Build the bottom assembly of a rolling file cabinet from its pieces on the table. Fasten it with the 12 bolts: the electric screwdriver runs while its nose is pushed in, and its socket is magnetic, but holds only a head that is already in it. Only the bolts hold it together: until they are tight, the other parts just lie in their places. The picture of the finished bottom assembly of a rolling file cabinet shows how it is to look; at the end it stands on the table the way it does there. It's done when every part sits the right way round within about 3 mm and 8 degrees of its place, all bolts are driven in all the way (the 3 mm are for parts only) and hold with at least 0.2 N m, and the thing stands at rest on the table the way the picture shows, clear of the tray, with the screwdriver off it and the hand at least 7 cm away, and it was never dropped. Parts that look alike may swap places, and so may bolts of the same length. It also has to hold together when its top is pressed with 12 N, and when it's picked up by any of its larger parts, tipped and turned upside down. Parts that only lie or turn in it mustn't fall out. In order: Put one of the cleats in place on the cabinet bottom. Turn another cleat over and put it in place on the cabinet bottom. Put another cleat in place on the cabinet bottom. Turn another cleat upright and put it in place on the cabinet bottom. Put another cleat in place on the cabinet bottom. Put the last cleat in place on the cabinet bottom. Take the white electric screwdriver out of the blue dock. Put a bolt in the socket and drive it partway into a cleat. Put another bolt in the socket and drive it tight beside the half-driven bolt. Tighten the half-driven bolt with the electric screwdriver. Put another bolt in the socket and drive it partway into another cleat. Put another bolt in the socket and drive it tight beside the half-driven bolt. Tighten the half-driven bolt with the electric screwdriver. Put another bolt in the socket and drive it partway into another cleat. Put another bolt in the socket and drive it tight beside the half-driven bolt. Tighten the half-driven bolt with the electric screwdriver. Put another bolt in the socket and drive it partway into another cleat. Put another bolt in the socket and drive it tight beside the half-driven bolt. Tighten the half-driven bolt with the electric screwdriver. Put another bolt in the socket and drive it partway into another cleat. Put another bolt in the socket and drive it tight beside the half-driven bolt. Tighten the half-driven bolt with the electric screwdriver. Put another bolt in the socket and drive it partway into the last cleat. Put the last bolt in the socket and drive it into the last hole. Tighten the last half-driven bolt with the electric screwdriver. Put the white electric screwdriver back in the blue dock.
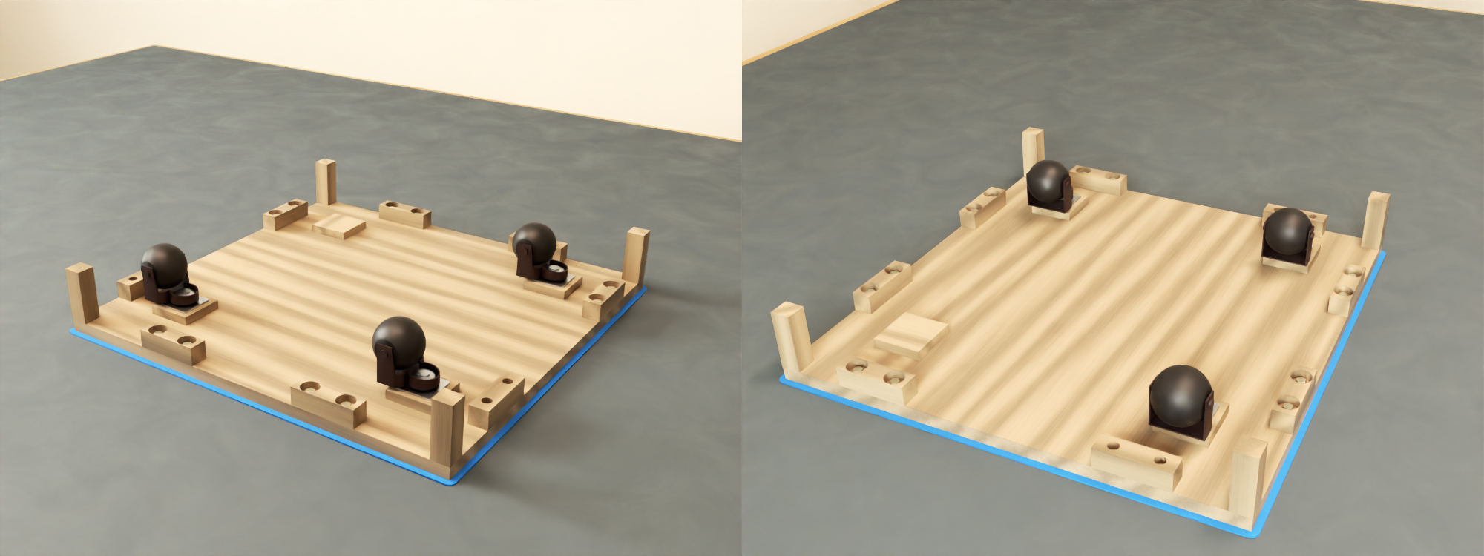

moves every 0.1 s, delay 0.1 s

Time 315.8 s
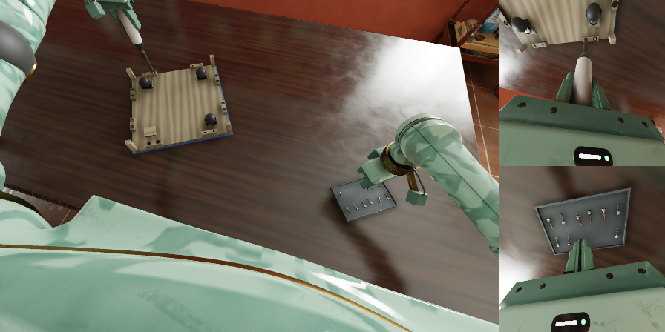C564 R572632305500600500406500465003e607582241 L410593412505595531401501512030e404547323

hold
hold
hold
hold
